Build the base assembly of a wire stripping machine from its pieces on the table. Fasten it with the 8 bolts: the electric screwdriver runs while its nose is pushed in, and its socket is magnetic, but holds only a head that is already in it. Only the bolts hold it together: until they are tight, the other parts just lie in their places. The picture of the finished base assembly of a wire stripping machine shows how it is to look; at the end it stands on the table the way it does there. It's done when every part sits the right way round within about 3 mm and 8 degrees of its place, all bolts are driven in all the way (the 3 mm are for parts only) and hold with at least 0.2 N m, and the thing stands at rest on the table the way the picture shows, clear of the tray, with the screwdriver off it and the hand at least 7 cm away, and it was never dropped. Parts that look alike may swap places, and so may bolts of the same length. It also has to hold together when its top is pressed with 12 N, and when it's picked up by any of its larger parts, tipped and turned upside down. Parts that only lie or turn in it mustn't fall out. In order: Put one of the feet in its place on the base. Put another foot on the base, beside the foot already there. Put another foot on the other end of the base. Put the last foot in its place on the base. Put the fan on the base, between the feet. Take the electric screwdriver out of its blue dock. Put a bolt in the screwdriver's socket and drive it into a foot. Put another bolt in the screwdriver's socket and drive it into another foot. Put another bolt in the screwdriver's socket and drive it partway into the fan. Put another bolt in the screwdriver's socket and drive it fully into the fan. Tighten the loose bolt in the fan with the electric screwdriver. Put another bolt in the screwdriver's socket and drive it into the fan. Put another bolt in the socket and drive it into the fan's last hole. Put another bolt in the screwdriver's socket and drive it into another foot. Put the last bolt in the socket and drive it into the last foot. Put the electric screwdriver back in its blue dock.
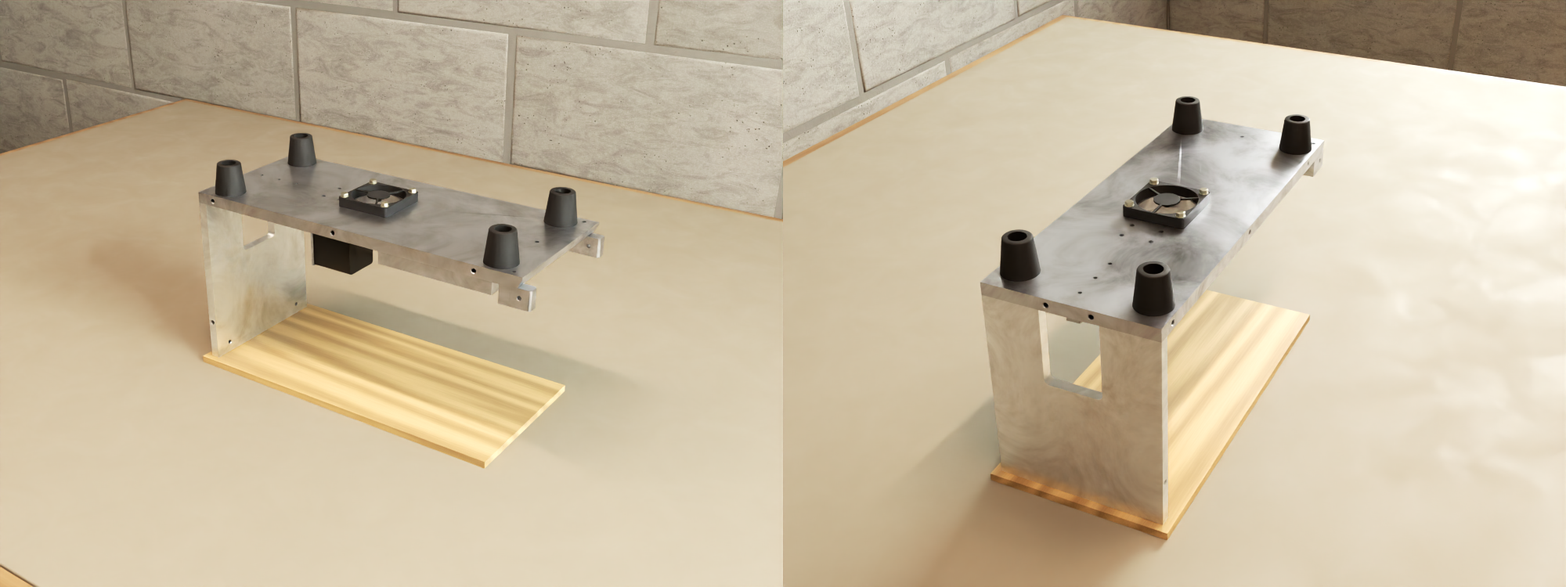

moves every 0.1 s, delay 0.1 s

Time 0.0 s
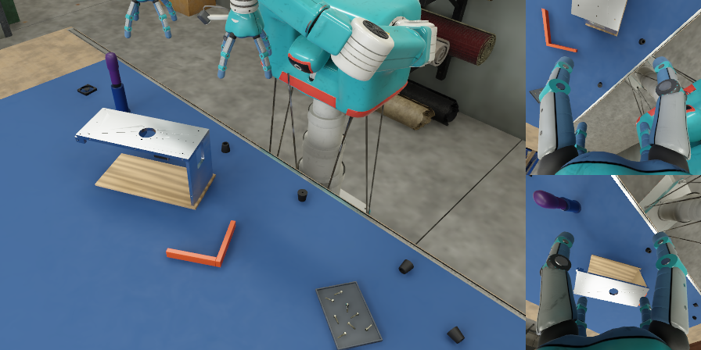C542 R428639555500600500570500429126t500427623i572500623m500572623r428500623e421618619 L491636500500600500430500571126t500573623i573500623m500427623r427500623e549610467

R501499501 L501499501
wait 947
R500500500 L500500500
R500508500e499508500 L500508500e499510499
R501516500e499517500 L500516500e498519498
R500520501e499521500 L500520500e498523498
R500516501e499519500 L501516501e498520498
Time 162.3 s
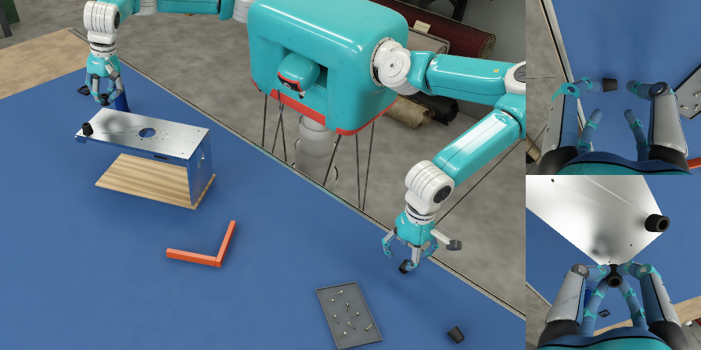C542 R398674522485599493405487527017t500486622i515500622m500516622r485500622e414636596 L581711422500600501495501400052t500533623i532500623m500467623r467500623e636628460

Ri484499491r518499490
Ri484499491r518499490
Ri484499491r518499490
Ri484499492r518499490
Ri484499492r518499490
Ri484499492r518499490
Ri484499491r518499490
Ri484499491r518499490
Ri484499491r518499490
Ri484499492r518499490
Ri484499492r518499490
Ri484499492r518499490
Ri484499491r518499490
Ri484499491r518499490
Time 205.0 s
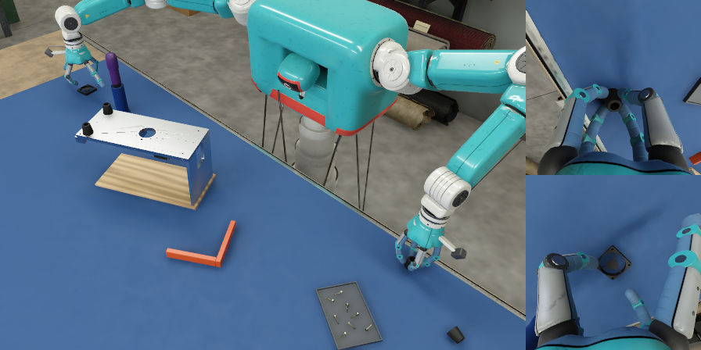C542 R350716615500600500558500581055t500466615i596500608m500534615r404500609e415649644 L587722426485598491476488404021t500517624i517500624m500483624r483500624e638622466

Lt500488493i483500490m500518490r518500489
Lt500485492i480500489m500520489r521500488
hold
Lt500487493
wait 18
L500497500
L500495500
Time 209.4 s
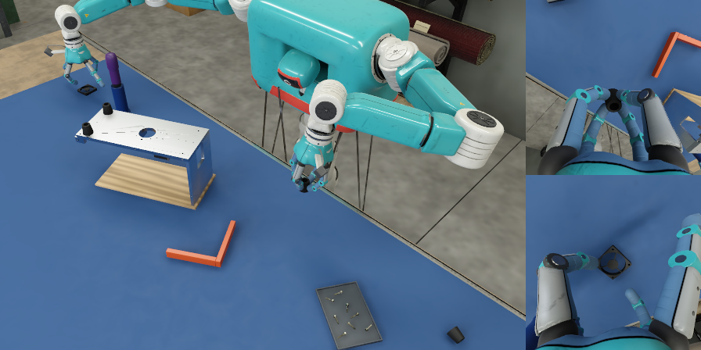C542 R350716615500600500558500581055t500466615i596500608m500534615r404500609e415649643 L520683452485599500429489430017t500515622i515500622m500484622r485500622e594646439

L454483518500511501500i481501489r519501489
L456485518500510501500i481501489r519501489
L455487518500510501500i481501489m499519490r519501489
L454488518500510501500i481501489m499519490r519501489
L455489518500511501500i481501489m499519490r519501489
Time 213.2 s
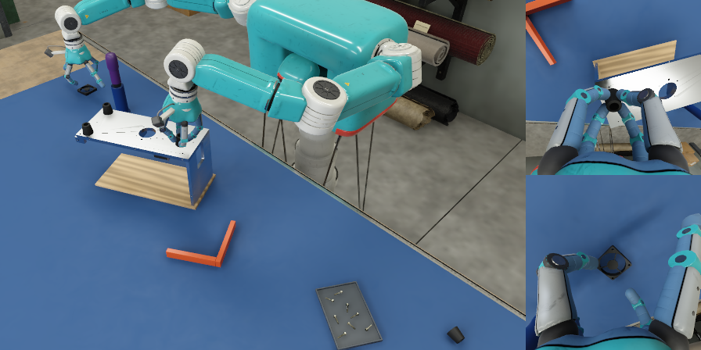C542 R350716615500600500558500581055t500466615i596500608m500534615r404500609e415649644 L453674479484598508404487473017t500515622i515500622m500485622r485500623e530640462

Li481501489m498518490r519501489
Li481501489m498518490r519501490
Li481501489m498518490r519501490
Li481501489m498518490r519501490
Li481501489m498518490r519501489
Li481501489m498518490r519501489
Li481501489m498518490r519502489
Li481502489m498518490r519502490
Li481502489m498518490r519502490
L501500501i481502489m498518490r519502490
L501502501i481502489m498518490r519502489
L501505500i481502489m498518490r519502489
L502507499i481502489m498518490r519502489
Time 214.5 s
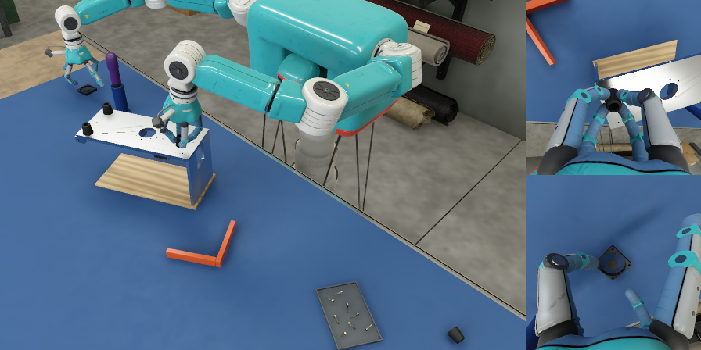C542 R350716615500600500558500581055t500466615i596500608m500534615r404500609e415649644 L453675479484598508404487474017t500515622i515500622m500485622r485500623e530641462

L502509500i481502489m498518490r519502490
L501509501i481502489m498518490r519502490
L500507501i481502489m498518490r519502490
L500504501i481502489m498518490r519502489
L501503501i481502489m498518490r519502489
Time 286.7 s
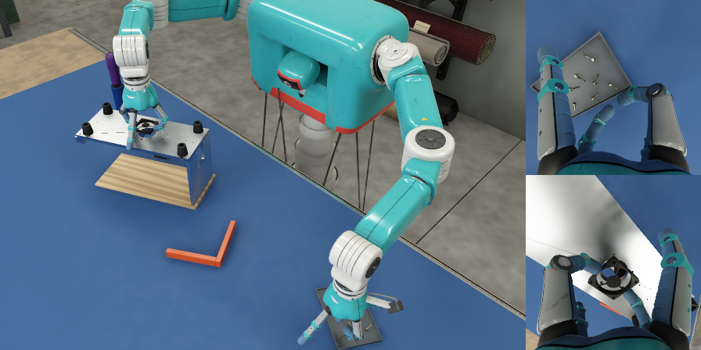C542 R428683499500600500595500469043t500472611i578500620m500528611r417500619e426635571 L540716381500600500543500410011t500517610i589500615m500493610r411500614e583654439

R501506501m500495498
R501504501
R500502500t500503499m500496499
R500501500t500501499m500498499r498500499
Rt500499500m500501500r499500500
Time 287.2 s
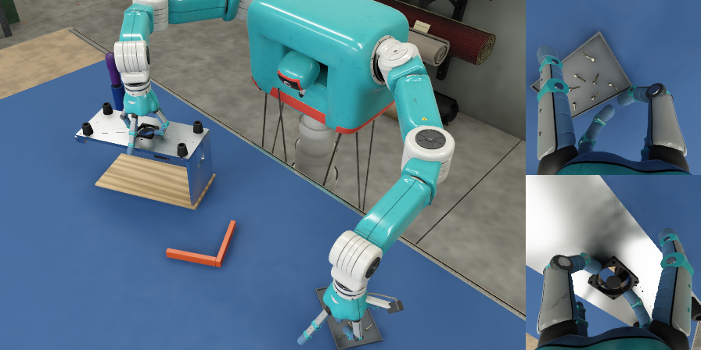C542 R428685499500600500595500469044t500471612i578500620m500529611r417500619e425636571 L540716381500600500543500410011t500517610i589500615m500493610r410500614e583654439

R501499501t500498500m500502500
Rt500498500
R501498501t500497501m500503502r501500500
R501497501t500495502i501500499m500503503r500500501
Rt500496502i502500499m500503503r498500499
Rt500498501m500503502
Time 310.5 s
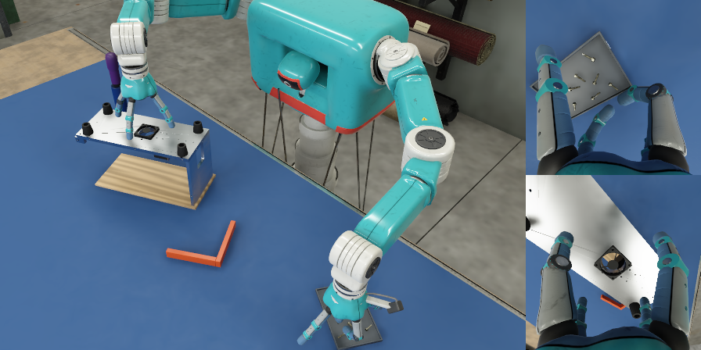C542 R428674500500600501595500469126t500427623i573500623m500573623r427500623e426630571 L540716381500600500543501410011t500517610i590500614m500493610r410500614e583654439

R494485515499501502500t500512500i487500500m500488500r512500500
R490483521498501503500t500511500i488500500r511500500
R487480527498501504500t500509499i489500499m500490499r510500499
R485480533498502505500t500506500i488500500m500490500r511500500
R483482538498502506500t500505500i488500500m500489500r511500500
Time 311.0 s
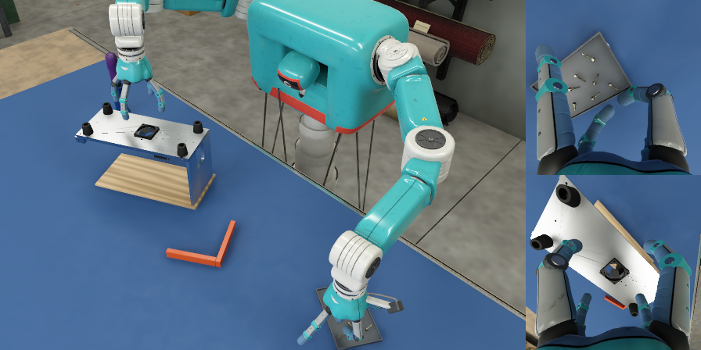C542 R422666510494600498594505467103t500441623i557500623m500558623r442500623e420625585 L540716381500600501543501410011t500517610i590500614m500493610r410500614e583654439

R482486541498502506500t500505500i487500500m500489500r512500500
R481489542498502506500t500506500i495500500m500489500r511500500
R480490542498502507500t500508500i495500500m500496500r505500500
R481491543497502507500t500509500i497500500m500495500r504500500
R481492544497502506500t500509500i497500500e498495548
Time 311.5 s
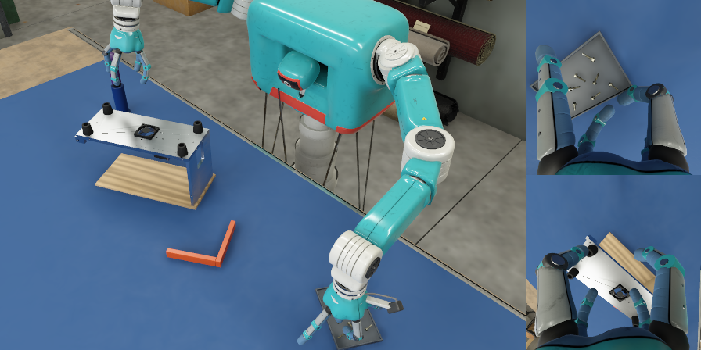C542 R411659533481598494592515463081t500451623i544500623m500545624r456500623e415622610 L540716381500600501543501410011t500517610i590500614m500493610r410500614e583654439

R480492544498503506500t500499500i494500500m500493499r507500499
R481493543498503506500t500503499i489500498m500489498r511500498
R482496543497502506500t500504500i490500499
R482498543497502506500t500503500i503500501m500503501r496500501
R482500543497502506500t500501500i507500501m500507501
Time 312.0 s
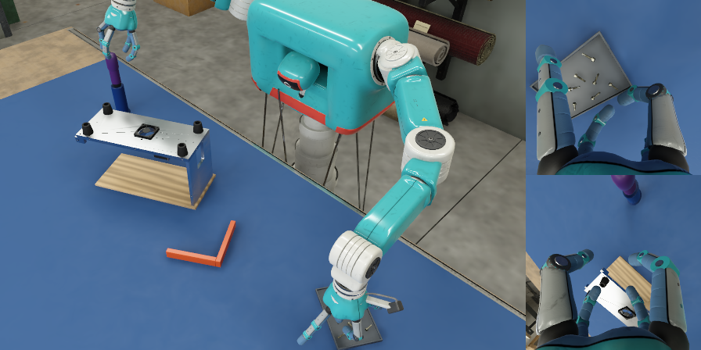C542 R401657557470595489588523458063t500458623i534500622m500534622r466500622e418621636 L540716381500600501543501410011t500517610i590500614m500493610r410500614e583654439

R482503541497502506500r493500501
R483507539498502506500
R485509535498501505500
R488508528498501504500
R490507521499501503500
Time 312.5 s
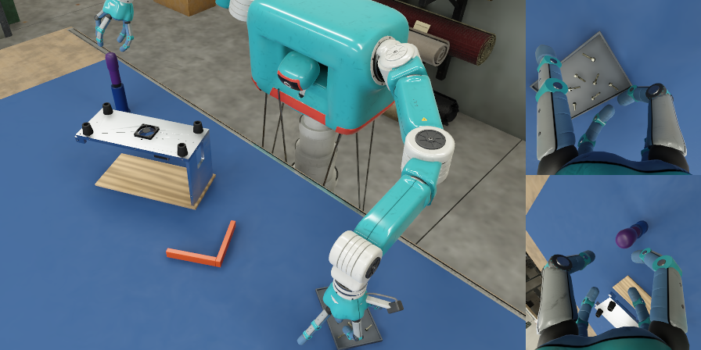C542 R391661578459590486583530454070t500458623i541500623m500542623r459500623e427622657 L540716381500600500543501410011t500517610i590500614m500493610r410500614e583654439

R493506514
R496504508
R499502503499500500500
hold
hold
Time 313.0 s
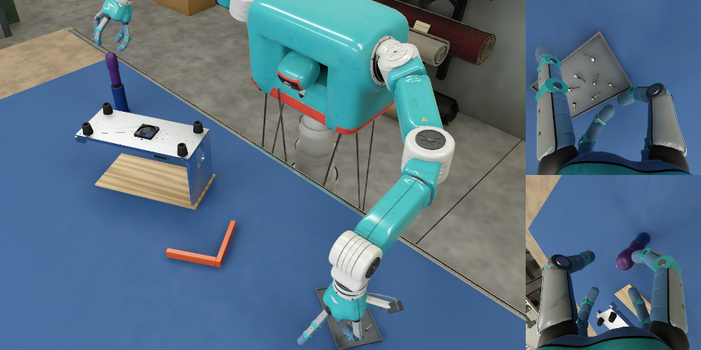C542 R388664583458589485583531453070t500458623i541500623m500542623r459500623e429623661 L540716381500600500543500410011t500517610i590500614m500493610r410500614e584654439

hold
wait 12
R501501501
R501505500
R501511501
R501516501
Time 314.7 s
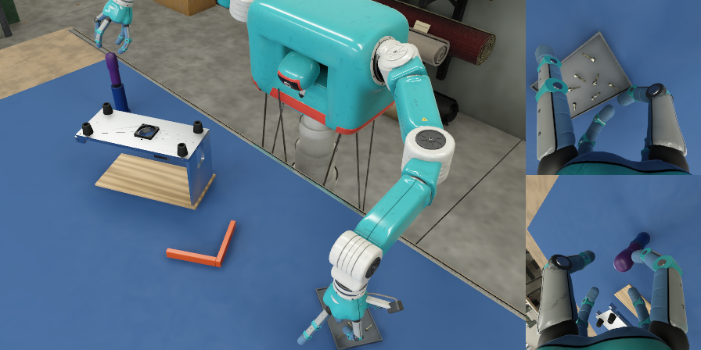C542 R389667583458589485583531453070t500458623i541500623m500542623r459500623e429623661 L540716381500600500543500410011t500517610i590500614m500493610r410500614e584654439

R501520501
R502524501
R502527501
R501527501
R501526501
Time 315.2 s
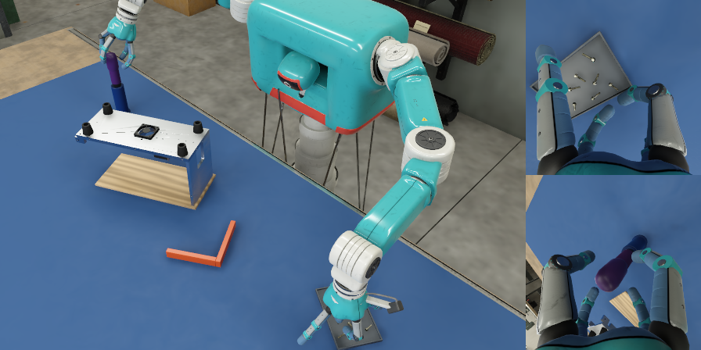C542 R389681583458589485583531453070t500458623i541500623m500542623r459500623e429625661 L540716381500600500543500410011t500517610i590500614m500493610r410500614e584654439

R500525501
R500522501
R500519500
R500514500
R500510500
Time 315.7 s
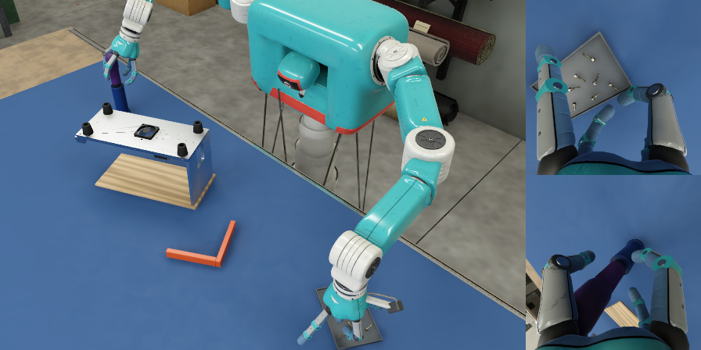C542 R389694583458589485583531453070t500458623i541500623m500542623r459500623e427628660 L540716381500600500543500410011t500517610i590500614m500493610r410500614e584654439

R501505500
R501502500
hold
hold
R500500501t500505500i495500500m500495500r505500500
Rt500510500m500490500
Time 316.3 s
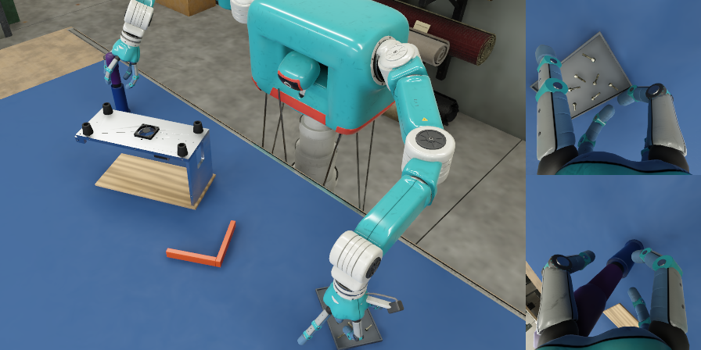C542 R389695583458589485583531453068t500459623i541500623m500541623r459500623e426629659 L540716381500600500543500410011t500517610i590500614m500493610r410500614e584654439

Rt500505500i495500500m500495500r505500500
Rt500505500i495500500m500495500r505500500
Rt500503500i495500500m500496500r505500500
Rt500501500i499500500m500498500r502500500
Rt500508498i489500497m500488497r511500497
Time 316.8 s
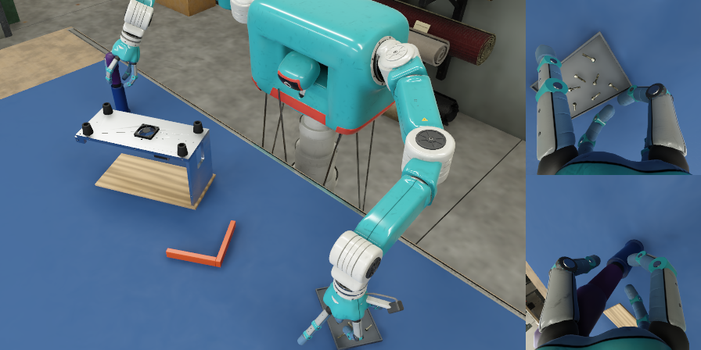C542 R389695583458589485583531453052t500468623i534500623m500533623r466500623e426629659 L540716381500600500543501410011t500517610i590500614m500493610r410500614e584654439

R500501501t500515495i479500493m500479493r521500493
Rt500518493i475500490m500476490r525500490
Rt500522490i470500484m500471484r530500484
Rt500515494i486500494m500485493r522500490
Rt500511495i490500496m500489495r517500492
Rt500514493i486500493m500485492r521500489
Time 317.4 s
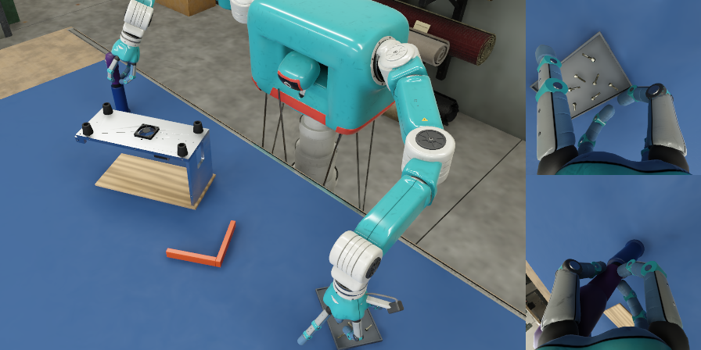C542 R389695583457589485583531453025t500478621i517500618m500516618r478500621e426629659 L540716381500600500543501410011t500517610i590500614m500493610r410500614e584654439

Rt500521488i477500486m500477485r530500481
Rt500522487i476500485m500475484r531500479
Ri476500484m500475483
Rt500522487r531500479
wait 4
Rm499475483
Rm499475483
Rm499475483
Rm499475483
Rm499475483
Rm499475483
Ri476499484m499475483r531499479
Ri476499484m499475483r531499479
Ri476499484m499475483r531499479
Ri476499484m499475483r531499479
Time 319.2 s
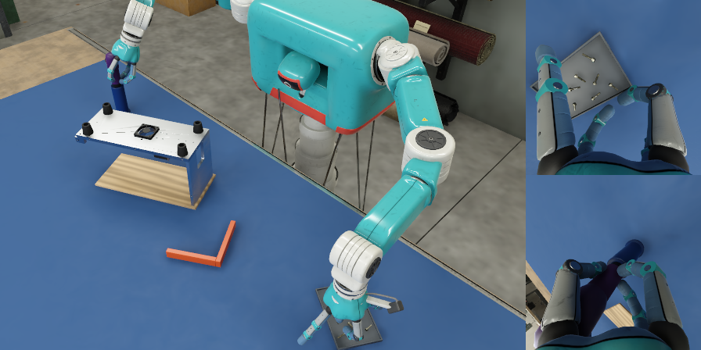C542 R389695583457589485583531453024t500478621i516500618m500516618r478500620e426629659 L540716381500600500543501410011t500517610i590500614m500493610r410500614e584654439

Ri476499484m499475483r531499479
Ri476499484m499475483r531499479
Ri476499484m499475484r531499479
Ri476499484m499475484r531499479
Ri476499484m499475484r531499479
Ri476499483m499475483r531499479
Ri476499483m498475483r531499479
Ri476499483m498475483r531499479
Ri476499483m498475483r531499479
Ri476499483m498475483r531499479
Ri476499483m498475483r531499479
Ri476499483m498475483r531499479
Ri476499483m498475483r531499479
Ri476499483m498475483r531499479
Ri476499483m498475483r531499479
Ri475499483m498475483r531499478
Ri475499483m498475483r531499478
Ri475499483m498475483r531499478
Ri475499483m498475483r531499479
Ri475499483m498475483r531499478
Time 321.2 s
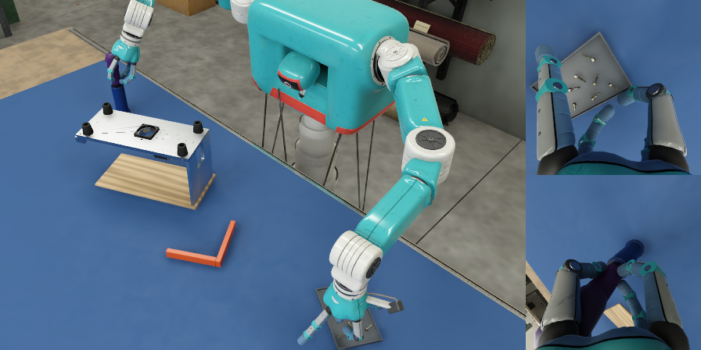C542 R389695583457589485583531453024t500478621i516500618m500516619r478500620e426629659 L540716381500600500543501410011t500517610i590500614m500493610r410500614e584654439

Ri475499483m498475483r531499478
Ri475499483m498475483r531499478
Ri475498483m498475483r531498478
Ri475498483m498475483r531498478
Ri475498483m498475483r531498478
Ri475498483m497475483r531498478
Ri475498483m497475483r531498478
Ri475498483m497475483r531498478
Ri475498483m497475483r531498478
Ri475498483m497475483r532498478
Ri475498483m497475483r532498478
Ri475498483m497475483r532498478
Ri475498483m497475483r532498478
Ri475498483m497475483r532498478
Ri475498483m497476483r532498478
Ri476498483m497476484r532498478
Ri476498483m497476484r532498478
Ri476498483m497476484r532498478
Ri476498483m497476484r532498478
R500499501i476498483m497476484r532498478
R500498502i476498483m497476484r532498478
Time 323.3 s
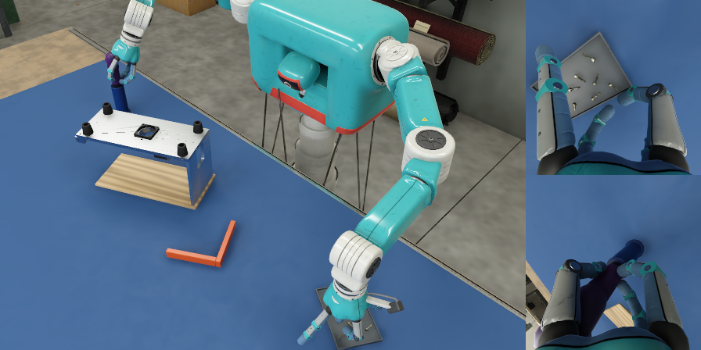C542 R389695583458589485583531453024t500478621i516500618m500516619r478500620e426629659 L540716381500600500543501410011t500517610i590500614m500493610r410500614e584654439

R500493502i476498483m497476484r532498478
R500488502i476498483m497476484r532498478
R501481502i476498483m497476484r532498478
R501475501i476498483m497476484r532498478
R501470500i476498483m497476484r532498478
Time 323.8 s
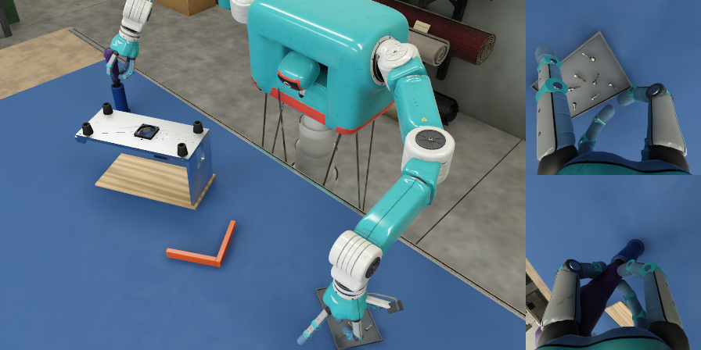C542 R389689583458589485583531453024t500478621i516500618m500516619r478500620e428627661 L540716381500600500543500410011t500517610i590500614m500493610r410500614e584654439

R501467500i476498483m497476484r532498478
R502464499i476498483m497476484r532498478
R504463497i476498483m497476484r532498478e501492498
R508466493501499500500i476498484m497476484r532498478
R513470488501498500500i476498484m497476484r532498478
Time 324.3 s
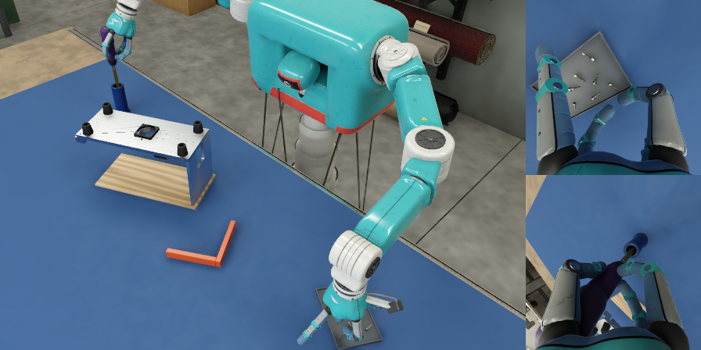C542 R390671581458589485583531454024t500478621i516500618m500516619r478500621e429623660 L540716381500600500543500410011t500517610i590500614m500493610r410500614e583654439

R519476482500495500500i476498483m497476484r532498477
R525480477500493499500i476498483m497476484r532498477
R530484473501491498500i476498483m497476484r532498477e489496478
R532487470502489498500i476498483m497476484r532498477
R533488469502488499500i476498483m497476484r532498477
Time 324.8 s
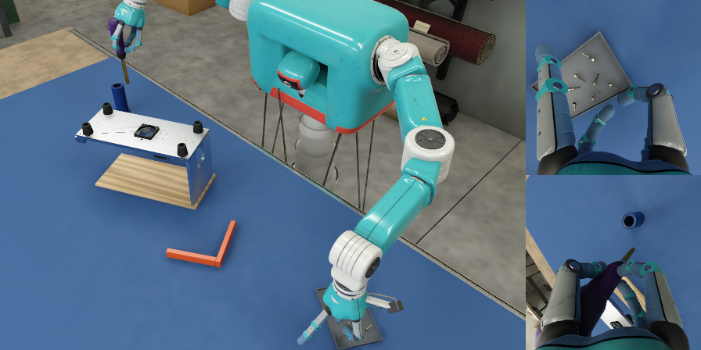C542 R404662568462591481589530467024t500478621i516500618m500516619r478500620e423622650 L540716381500600500543500410011t500517610i590500614m500493610r410500614e584654439

R534488470501488499500i476498484m497476484r532498477
R535488470501487498500i476498484m496476484r532498477
R535487469501487498500i476498484m496476484r532498477
R535488469500487499500i476498484m496476484r532498477e494492465
R534489470500487499500i476498484m496476484r532498477
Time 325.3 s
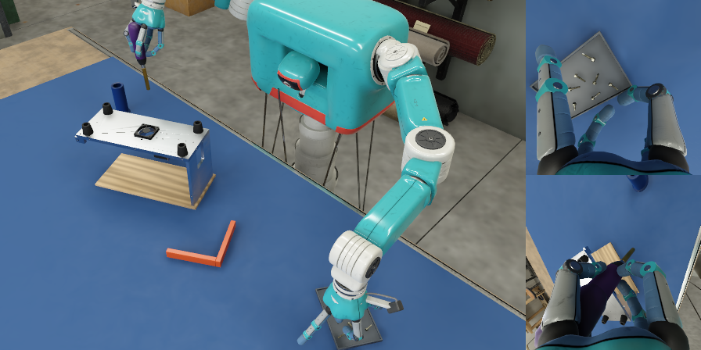C542 R423656550470592475595528490024t500478621i516500618m500516619r478500620e417619631 L540716381500600500543500410011t500517610i590500614m500493610r410500614e584654439

R534489470500487499500i476498484m496476484r533498477
R534489469500487499500i476498484m496476484r533498477
R534490468500488499500i477498484m496476484r533498477
R534490468499488499500i477498484m496477484r533498477e504492462
R534490469499487500500i477497484m496477485r533498477
